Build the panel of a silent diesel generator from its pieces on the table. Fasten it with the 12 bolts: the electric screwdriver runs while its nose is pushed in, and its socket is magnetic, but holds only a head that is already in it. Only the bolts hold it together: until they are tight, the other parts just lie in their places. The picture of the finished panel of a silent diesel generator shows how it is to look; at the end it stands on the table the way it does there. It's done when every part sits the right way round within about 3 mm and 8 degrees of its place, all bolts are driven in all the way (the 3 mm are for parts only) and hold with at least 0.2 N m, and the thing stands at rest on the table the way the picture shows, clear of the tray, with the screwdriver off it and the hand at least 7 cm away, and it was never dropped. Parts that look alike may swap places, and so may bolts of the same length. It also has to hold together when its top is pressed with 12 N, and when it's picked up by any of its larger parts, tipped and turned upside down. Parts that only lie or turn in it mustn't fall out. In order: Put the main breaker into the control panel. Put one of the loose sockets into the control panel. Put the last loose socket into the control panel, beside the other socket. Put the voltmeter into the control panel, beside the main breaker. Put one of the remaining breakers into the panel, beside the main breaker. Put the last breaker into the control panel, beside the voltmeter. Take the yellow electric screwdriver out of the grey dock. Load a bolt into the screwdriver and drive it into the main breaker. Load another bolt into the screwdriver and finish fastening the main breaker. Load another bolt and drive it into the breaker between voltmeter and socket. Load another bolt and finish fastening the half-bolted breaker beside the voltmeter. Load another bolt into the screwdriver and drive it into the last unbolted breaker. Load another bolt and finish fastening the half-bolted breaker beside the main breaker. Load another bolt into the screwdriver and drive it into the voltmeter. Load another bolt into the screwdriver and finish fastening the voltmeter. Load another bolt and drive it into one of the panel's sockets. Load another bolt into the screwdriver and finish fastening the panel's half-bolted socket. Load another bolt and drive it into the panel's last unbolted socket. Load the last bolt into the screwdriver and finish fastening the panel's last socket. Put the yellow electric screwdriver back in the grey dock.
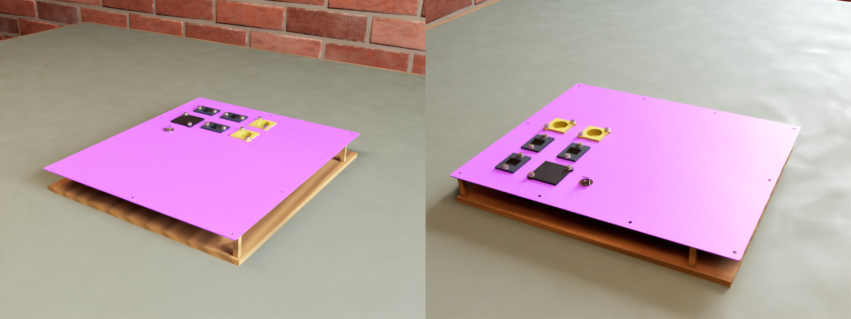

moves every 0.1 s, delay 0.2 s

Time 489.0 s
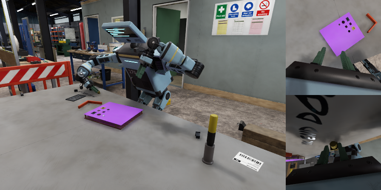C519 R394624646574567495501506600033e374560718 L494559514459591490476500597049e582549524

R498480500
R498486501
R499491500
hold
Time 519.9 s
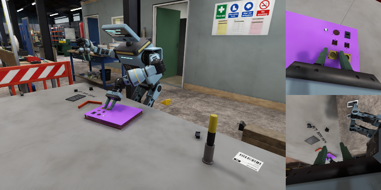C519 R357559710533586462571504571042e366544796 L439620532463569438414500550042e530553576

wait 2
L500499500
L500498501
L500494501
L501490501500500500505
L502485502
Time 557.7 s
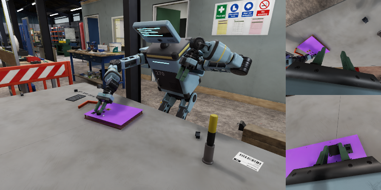C519 R427617512462567436414500550033e443560621 L554559498459591491522500403049e646541509

R500500499
R500500499
hold
R500501500
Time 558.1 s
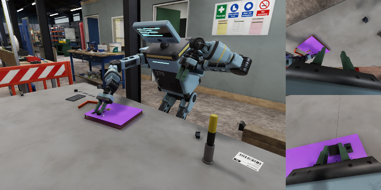C519 R427617512463567436414500550033e443560621 L553559497459591491522500403049e646541509

hold
R500502500
hold
R500501500
R500501500
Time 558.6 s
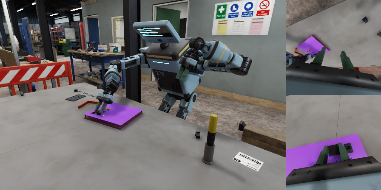C519 R427618512463567436414500550033e443560621 L553559498459591491522500403049e646541509

R500502500
R500502500
hold
R500501500
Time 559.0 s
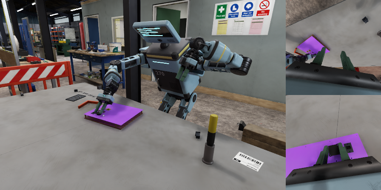C519 R427619512463567436414500550033e444561621 L553559498459591491522500403049e646541509

R500502500
hold
R500501500
R500501500
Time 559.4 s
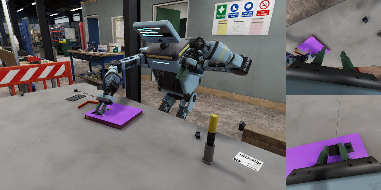C519 R427619512463567436414500550033e444561621 L553559498459591491522500403049e646541509

R500502500
hold
R500501500
R500501500
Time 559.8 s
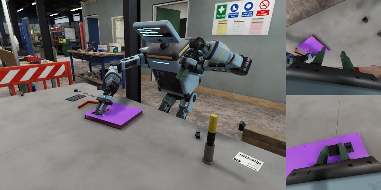C519 R427620512463567436414500550033e444562621 L553559498459591491522500403049e646541509

R500502500
hold
R500501500
R500502500
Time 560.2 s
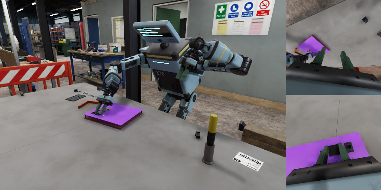C519 R427620512463567436414500550033e444562621 L553559498459591491522500403049e646541509

hold
R500503500
hold
R500502500
hold
hold
hold
R500500500
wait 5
R500500500500500500515
R500500500500500500504
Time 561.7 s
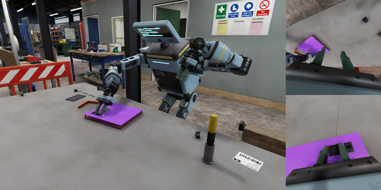C519 R427620512463567436414500550033e444562621 L553559498459591491522500403049e646541509

hold
hold
hold
hold
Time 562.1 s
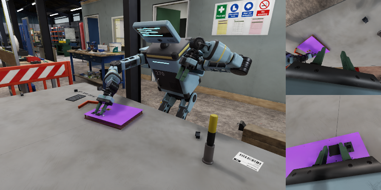C519 R427620512463567436414500550037e444562621 L553559498459591491522500403049e646541509

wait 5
R500498500
R501495501
R501492501
R501487502500500500505
R502481502
R502478502500500500517
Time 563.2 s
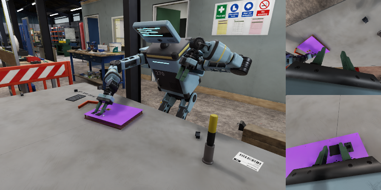C519 R427618512463567436414500550037e443561621 L553559498459591491522500403049e646541509

R500477502
R500481502
R501486501
R501492500
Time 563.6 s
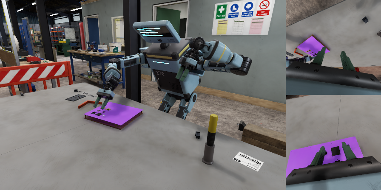C519 R428610513462567436414500550054e441556623 L553559498459591491522500403049e646541509

hold
R500499500
hold
hold
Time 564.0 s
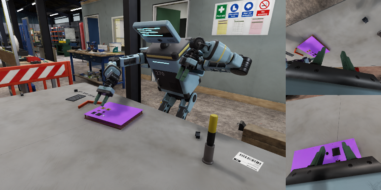C519 R428605514462567436414500550054e441554624 L553559498459591491522500403049e646541509

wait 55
B504495500
B512487500
B519479500
B524474500
B526472500
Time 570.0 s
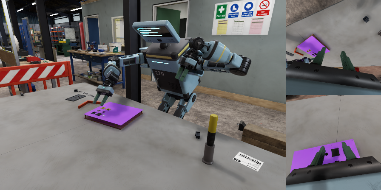C519 R426604514462567436414499550054e438554624 L551559498459591491522500403049e643541510

B524475500
B518480500
B511487500
hold
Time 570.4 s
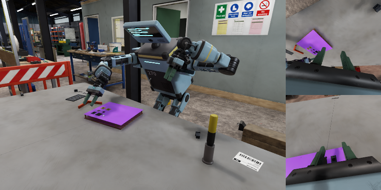C519 R409605515463567436414500550054e422554625 L534559499459591491522500403049e627541510

hold
hold
hold
R498501500
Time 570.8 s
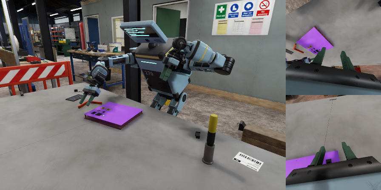C519 R405605515463567436414500550054e417554625 L530559499459591491522500403049e623541511

hold
hold
hold
hold
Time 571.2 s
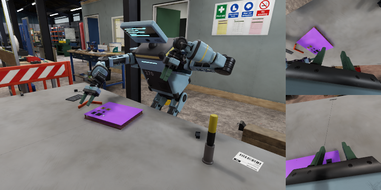C519 R405605515462567436414500551054e418554625 L530559499459591491522500403049e623541511

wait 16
R499500502
R497501508502499500500
R493502516505498500500
R488502525508496499500
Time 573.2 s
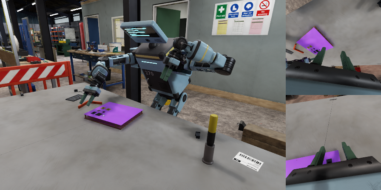C519 R405605515462567436414500550054e417554626 L530559499459591491522500403049e623541511

R485503534511495499500
R482504542513494499500
R479504546514493499500e487487530
R478503548515493499500
